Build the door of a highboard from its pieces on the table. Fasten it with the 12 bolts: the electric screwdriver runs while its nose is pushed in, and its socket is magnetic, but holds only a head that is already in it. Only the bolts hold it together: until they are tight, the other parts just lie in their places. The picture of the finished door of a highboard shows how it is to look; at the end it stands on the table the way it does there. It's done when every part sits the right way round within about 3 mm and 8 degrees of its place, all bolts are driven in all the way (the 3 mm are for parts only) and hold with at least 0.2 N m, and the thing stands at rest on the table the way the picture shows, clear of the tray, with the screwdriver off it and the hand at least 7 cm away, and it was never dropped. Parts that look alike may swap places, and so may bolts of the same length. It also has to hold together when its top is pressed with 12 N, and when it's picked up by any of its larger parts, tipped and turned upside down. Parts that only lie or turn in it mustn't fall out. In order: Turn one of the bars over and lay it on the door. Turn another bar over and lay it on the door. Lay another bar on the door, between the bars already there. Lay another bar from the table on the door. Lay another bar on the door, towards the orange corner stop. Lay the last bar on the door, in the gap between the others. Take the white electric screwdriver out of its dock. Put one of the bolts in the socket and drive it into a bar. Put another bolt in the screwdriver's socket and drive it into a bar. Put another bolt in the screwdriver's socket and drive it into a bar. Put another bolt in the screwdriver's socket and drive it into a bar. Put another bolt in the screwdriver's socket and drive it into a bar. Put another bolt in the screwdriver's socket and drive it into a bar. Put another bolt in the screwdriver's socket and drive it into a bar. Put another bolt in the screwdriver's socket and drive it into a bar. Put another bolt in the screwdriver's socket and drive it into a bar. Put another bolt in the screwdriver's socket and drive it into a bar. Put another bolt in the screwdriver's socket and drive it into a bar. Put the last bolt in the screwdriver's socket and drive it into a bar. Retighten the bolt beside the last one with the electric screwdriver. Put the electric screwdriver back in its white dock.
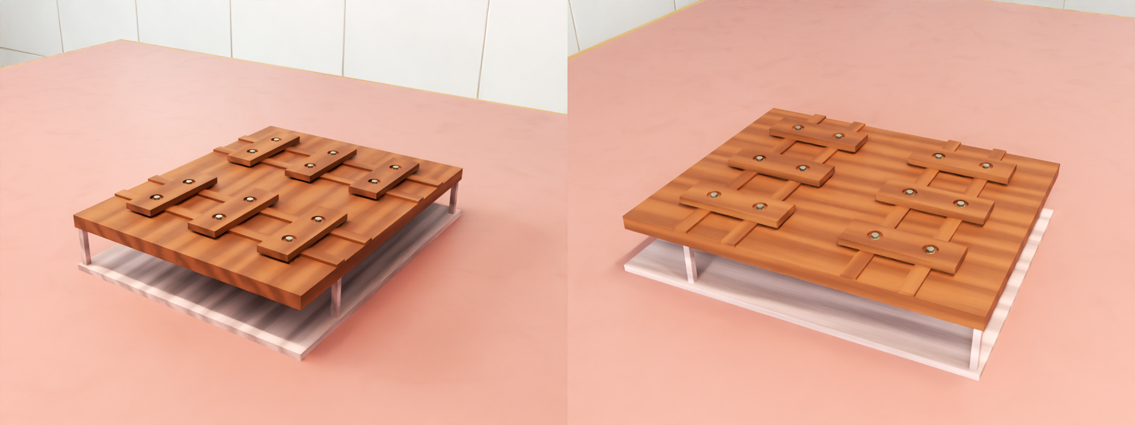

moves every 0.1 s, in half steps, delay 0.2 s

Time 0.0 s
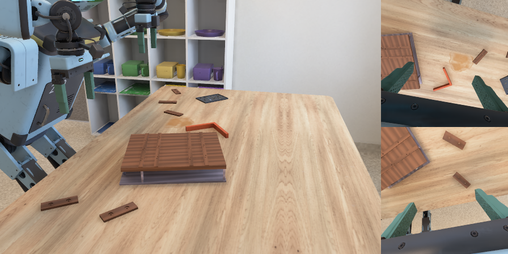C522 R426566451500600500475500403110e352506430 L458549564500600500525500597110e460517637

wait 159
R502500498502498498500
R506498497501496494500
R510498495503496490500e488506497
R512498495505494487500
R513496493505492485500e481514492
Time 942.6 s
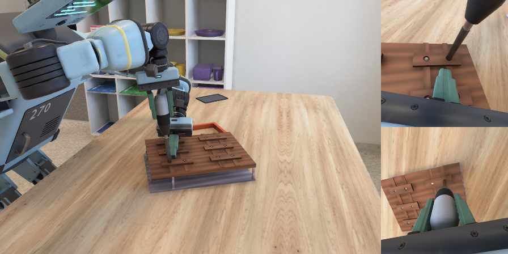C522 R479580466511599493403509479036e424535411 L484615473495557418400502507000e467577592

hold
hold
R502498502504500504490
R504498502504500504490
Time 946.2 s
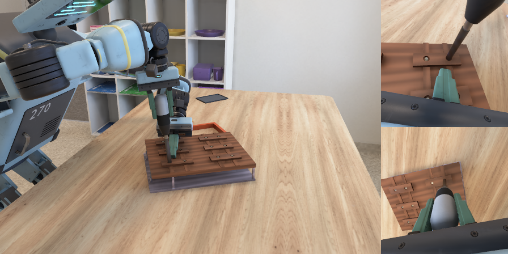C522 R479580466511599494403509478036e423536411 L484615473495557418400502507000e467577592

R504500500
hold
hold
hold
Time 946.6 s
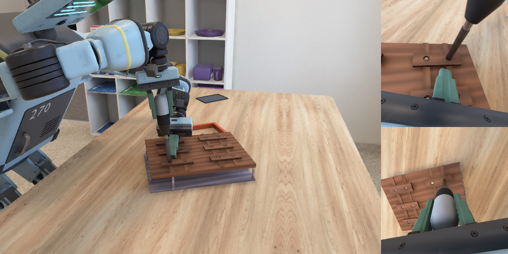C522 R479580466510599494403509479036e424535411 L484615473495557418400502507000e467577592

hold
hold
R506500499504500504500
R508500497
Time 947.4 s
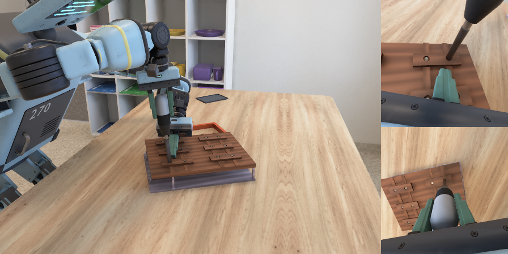C522 R479579466509599495403508478036e424536412 L484615473496557418400502507000e467577592

R519498492
R521498492507502507500
R521498492
hold
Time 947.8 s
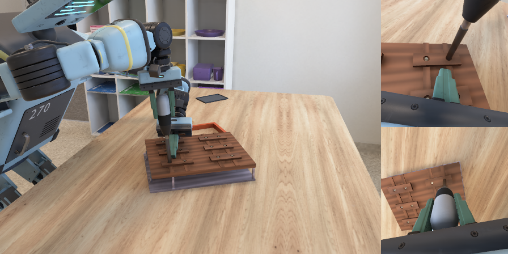C522 R480579465508600496403506478036e424536412 L484615473496557418400502507000e467577592

R519498494
hold
hold
hold
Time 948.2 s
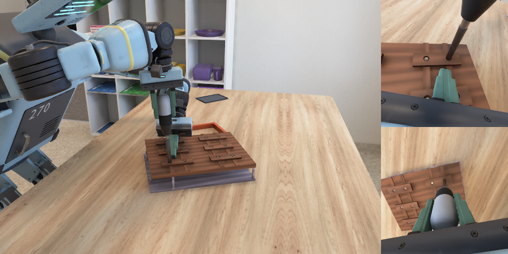C522 R480579465506600496403505478036e424536412 L484615473496557418400502507000e467577592

hold
hold
hold
hold
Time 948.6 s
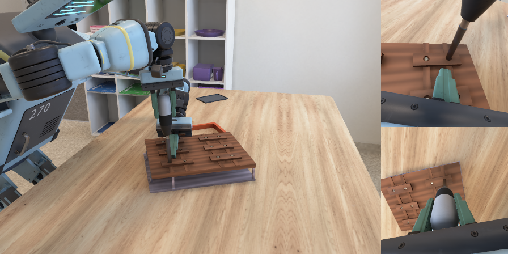C522 R480579465506600496403505478036e425536412 L484615473496557418400502507000e467577592

hold
R518502494
R518506494
R518510494
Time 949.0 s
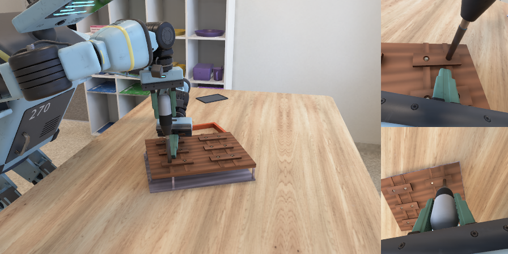C522 R480579465506600496403505478036e425536413 L484615473496557418400502507000e467577592

R517514492
R519514492
hold
hold
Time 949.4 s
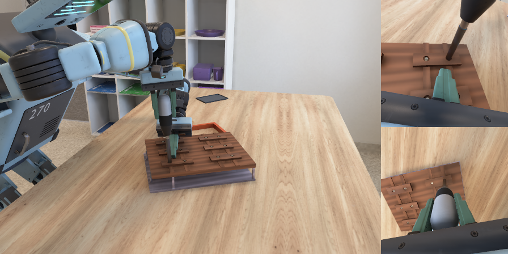C522 R480580465506600496403505478036e425537412 L484615473496557418400502507000e467577592

hold
hold
hold
hold
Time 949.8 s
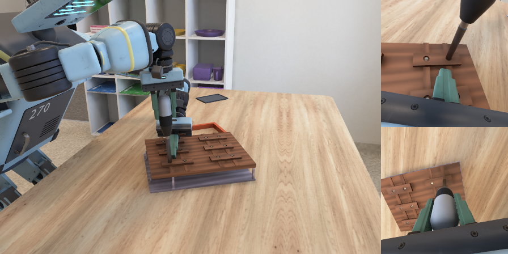C522 R480580465506600496403505478036e425537412 L484615473496557418400502506000e467577592

hold
R518512494
hold
hold
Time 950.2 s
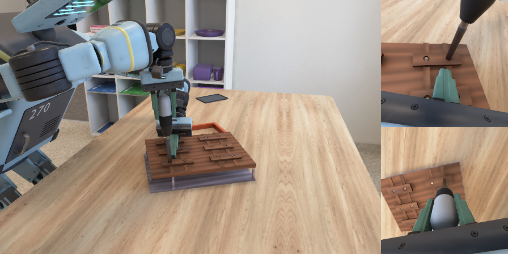C522 R480580465506600496403505478036e425537412 L484615473496557418400502507000e467577592

R518510494
R518506494
R518502494
R518498494
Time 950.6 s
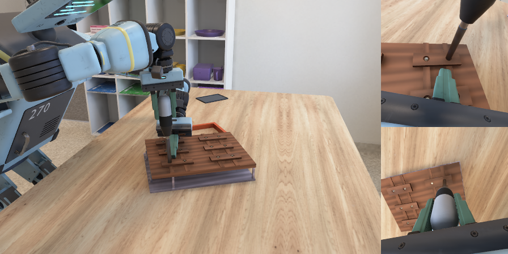C522 R480580465506600496403505478036e425537413 L484615473496557418400502507000e467577592

R518498494
hold
hold
hold
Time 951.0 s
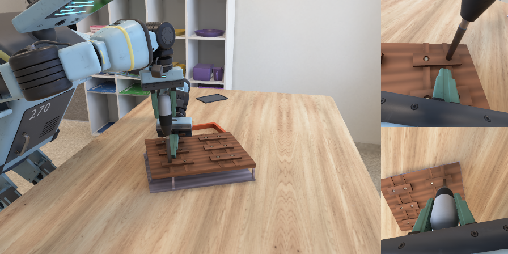C522 R480579465506600496403505478036e425537413 L484615473496557418400502507000e467577592

hold
hold
hold
hold
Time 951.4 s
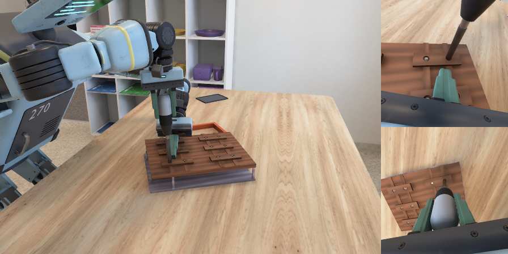C522 R480579465506600496403505478036e425537413 L484615473496557418400502507000e467577592

hold
hold
R518498496504500504500
R520498498
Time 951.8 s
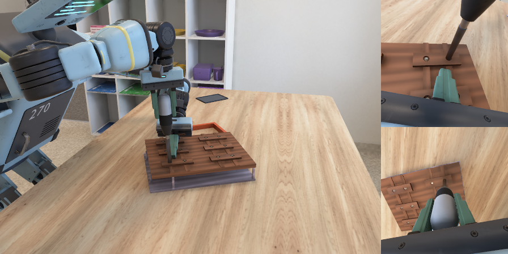C522 R480579465506600496403505478036e425537413 L484615473496557418400502507000e467577592

R520498500502502504500
R522498502
R522498504502502504500
R525498506500502504500
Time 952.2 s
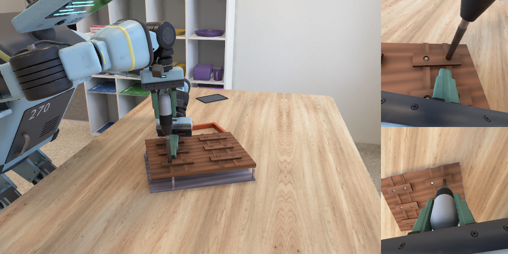C522 R481579465506600496403505478036e425536413 L484615473496557418400502507000e467577592

R525498506
R525498506
R525498506502500504500
hold
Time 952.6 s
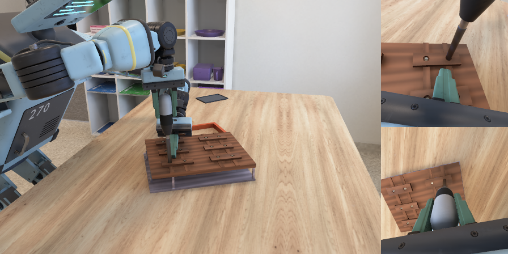C522 R481579466505600495402503478036e426536415 L484615473496558418400503507000e467577592

hold
hold
hold
hold
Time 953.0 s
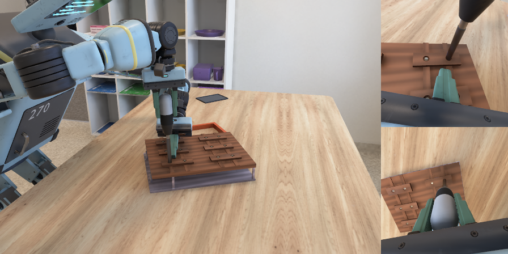C522 R481579466504600494403503478036e426536415 L484615473496558418400503507000e467577592

hold
R521498504504502502500
hold
hold
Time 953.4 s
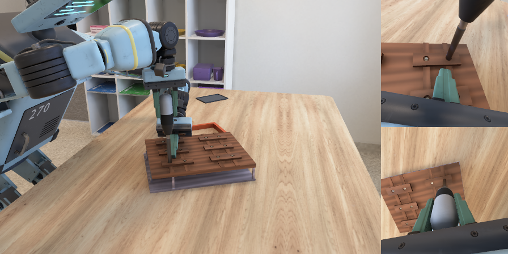C522 R481579466504600494402502478036e426536416 L484615473496558418400502507000e467577592

hold
R522502502
R522506502
R522510502
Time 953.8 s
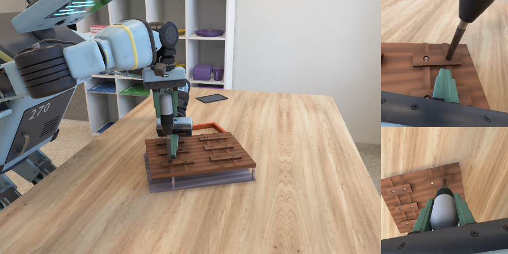C522 R481579466504600494402502478036e426536416 L484615473496557418400502507000e467577592

R522514502
R522514502
hold
hold
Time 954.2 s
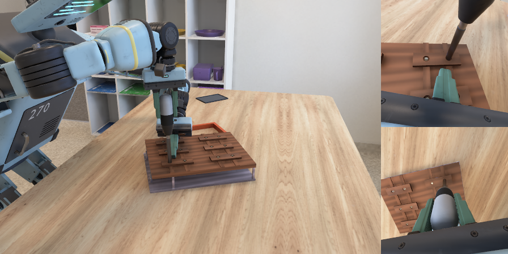C522 R481580466504600494402502478036e426537416 L484615473496557418400503506000e467577592

hold
hold
hold
hold
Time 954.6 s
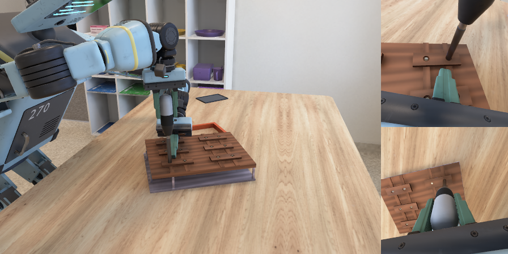C522 R481580466504600493402502478036e426537416 L484615473496557418400503506000e467577592

hold
hold
hold
hold
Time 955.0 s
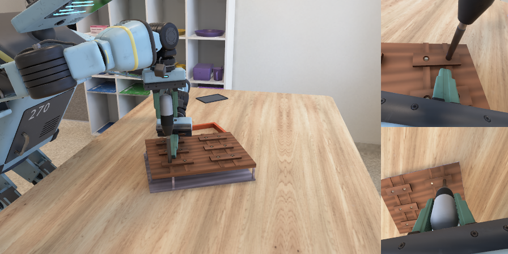C522 R481580466504600493402502478036e426537416 L484615473496557418400503506000e467577592

R522508502
R522504502
R522500502
R522498502
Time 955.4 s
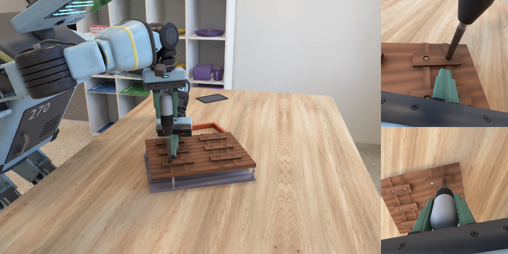C522 R481580466504600493402502478036e426536416 L484615473496557418400503506000e467577592

R522498504
hold
hold
hold
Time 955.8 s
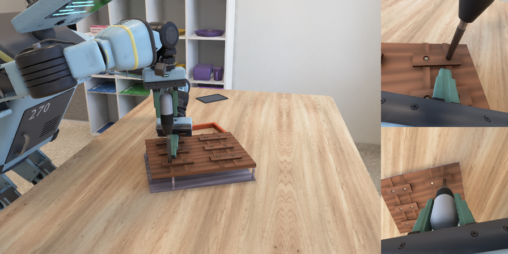C522 R481579466504600493402502478036e426536416 L484615473496557418400503507000e467577592

hold
hold
hold
hold
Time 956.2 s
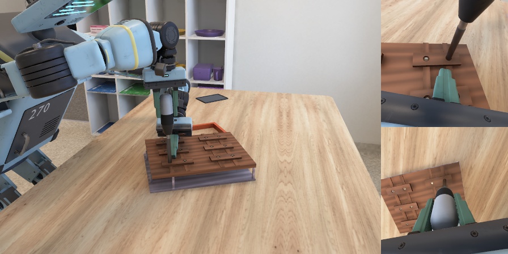C522 R481579466504600493402502478036e427536416 L484615473496558418400503507000e467577592

hold
R521498504
R521498506504502502500
R521498508
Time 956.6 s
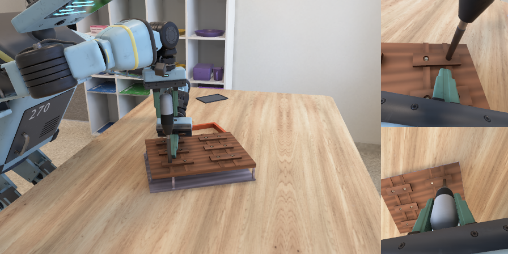C522 R481579466504600493402502478036e427536416 L484615473496558418400502507000e467577592

R521498510502500502500
R519498510
R519498512502500502500
R520498514
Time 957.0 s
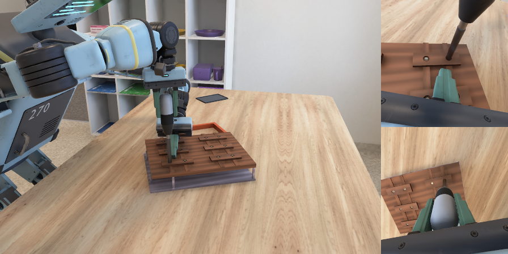C522 R481579466504600493402502478036e427536416 L484615473496558418400502507000e467577592

R520498516500500502500
hold
hold
hold
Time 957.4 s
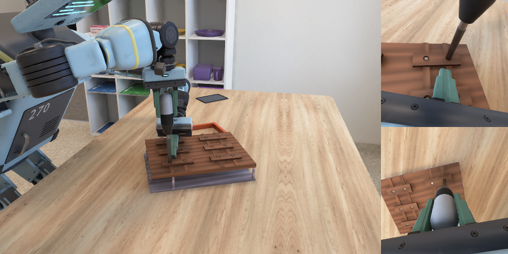C522 R481579467504600492402502479036e427536417 L484615473496558418400502507000e467577592

hold
R520498514
hold
hold
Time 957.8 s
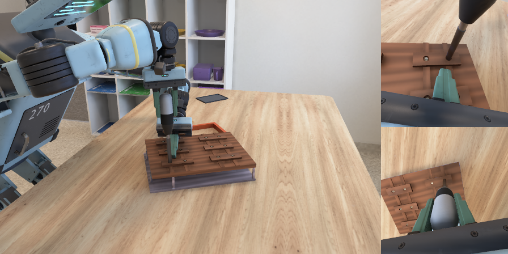C522 R481579467504600492402502479036e427536417 L484615473496558418400502507000e467577592

hold
hold
R520500514
R520504514e505492514
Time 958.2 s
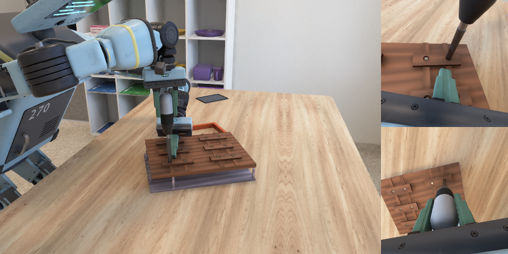C522 R481579467504600491402502479036e427536417 L484615473496558418400502507000e467577592

R519508512
R519512512
R519516512
hold
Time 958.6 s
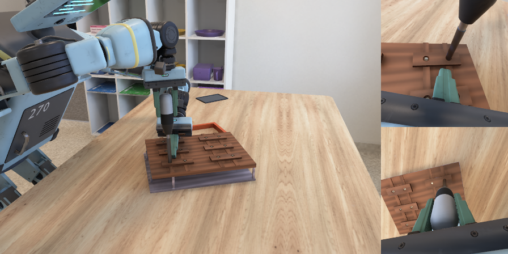C522 R481580467504600491402502479036e427535417 L484615473496558418400503507000e467576592

R519512512
hold
hold
hold
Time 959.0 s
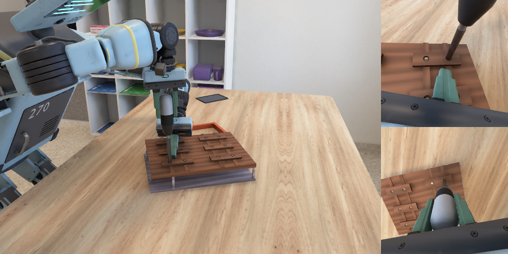C522 R481580467504600491402502478036e427535417 L484615473496558418400503507000e467576592

hold
hold
hold
hold
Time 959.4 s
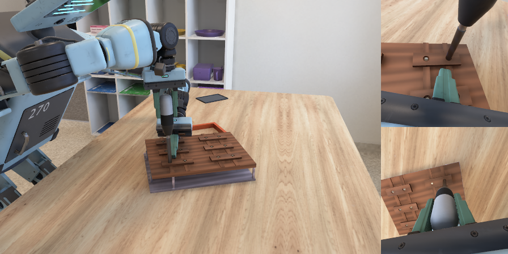C522 R481580467504600491402502479036e427535417 L484615473496558418400503506000e467576592

hold
hold
R521508512
R519502512
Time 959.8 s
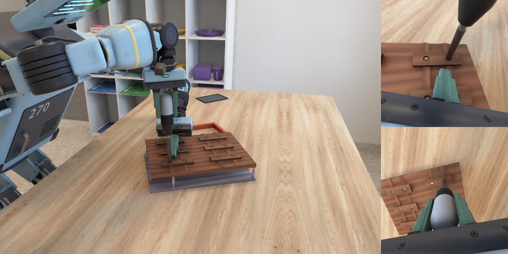C522 R481580467504599491402502479036e427535417 L484615473496558418400503506000e467576592

R519500512
R519500512
R519498512
hold
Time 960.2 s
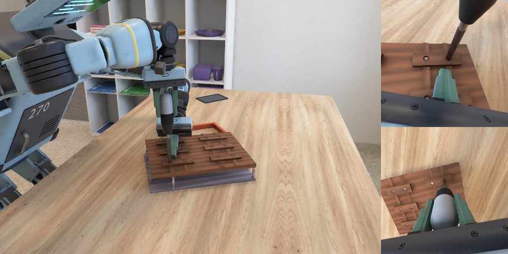C522 R481579467504599491402502479036e427535418 L484615473496558418400503507000e467576592

hold
hold
hold
hold
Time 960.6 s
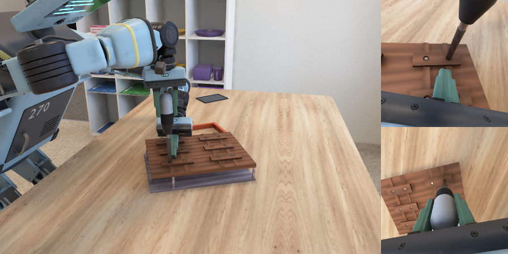C522 R481579467504599491402502479036e427535418 L484615473496558418400503507000e467576592

hold
hold
hold
hold
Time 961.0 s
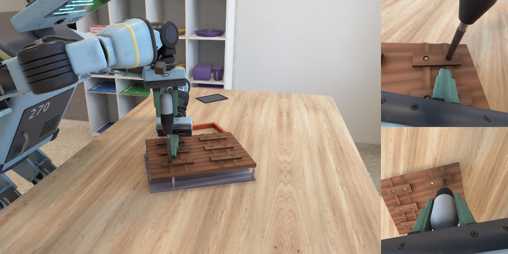C522 R481579467504599491402502479036e427535418 L484615473496558418400502507000e467576592

hold
hold
hold
hold
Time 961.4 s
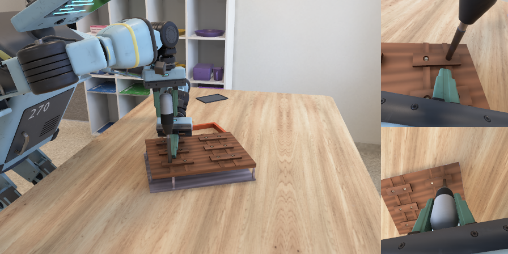C522 R481579467504599491402502479036e427534418 L484615473496558418400502507000e467576592

hold
hold
hold
hold
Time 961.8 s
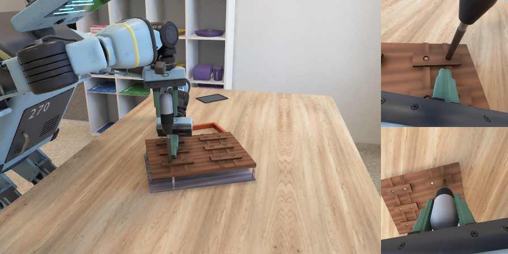C522 R481579467504599491402502478036e427534418 L484615473496558418400502507000e467576592

hold
hold
hold
hold
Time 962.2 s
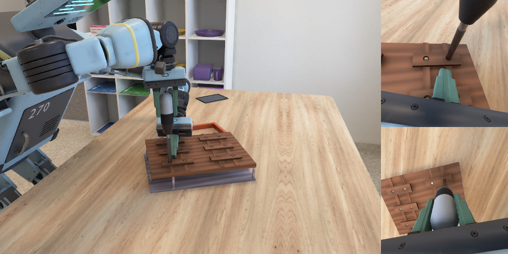C522 R481579467504599491402502478036e427534418 L484615473496558418400502507000e467576592

hold
hold
hold
hold
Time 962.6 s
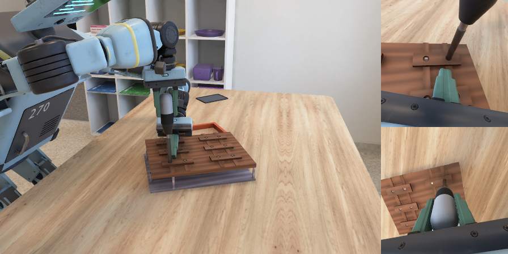C522 R481579467504599491402502478036e427534418 L484615473496558418400502507000e467576592

hold
hold
hold
hold
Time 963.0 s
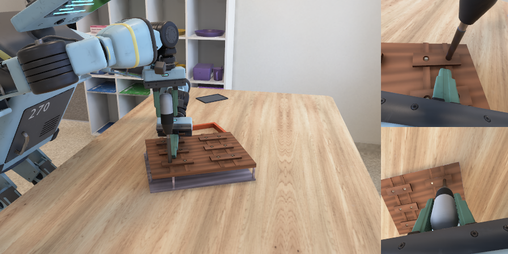C522 R481579467504599491402502478036e427534418 L484615473496558418400502507000e467576592

hold
hold
hold
hold
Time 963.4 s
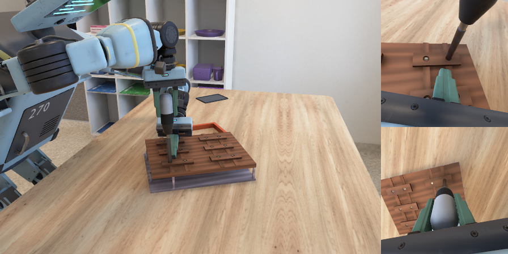C522 R481579467504599491402502478036e427534418 L484615473496558418400502507000e467576592

hold
hold
hold
hold
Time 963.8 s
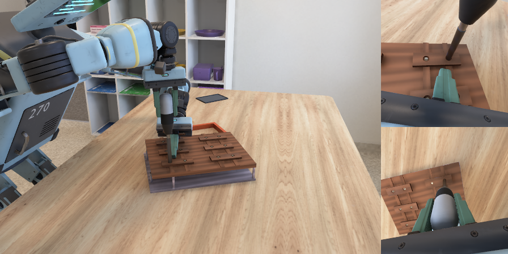C522 R481579467504599491402502478036e427534418 L484615473496558418400503507000e467576592

hold
hold
hold
hold
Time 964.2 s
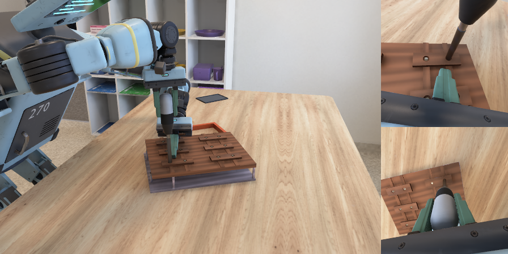C522 R481579467504599491402502478036e427534418 L484615473496558418400503507000e467576592

hold
hold
hold
hold
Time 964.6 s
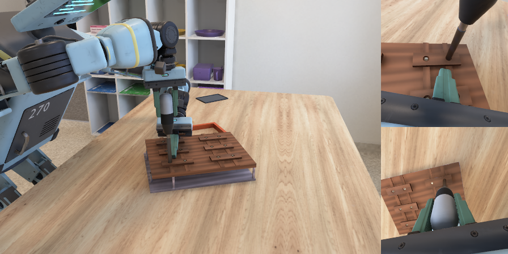C522 R481579467504599491402502478036e427534418 L484615473496558418400502507000e467576592

R517498510506500501500
R513498507506500499500
R509498505506500497500
R506498503508500497500
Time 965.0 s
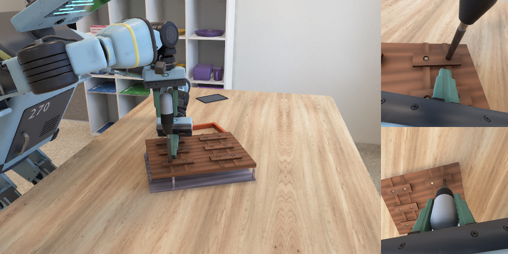C522 R481579467504599491402502478036e427534417 L484615473496558418400502507000e467576592

R506500503508500497500
R504500502508500497500
R502500500508500497500
R502500500508498497500
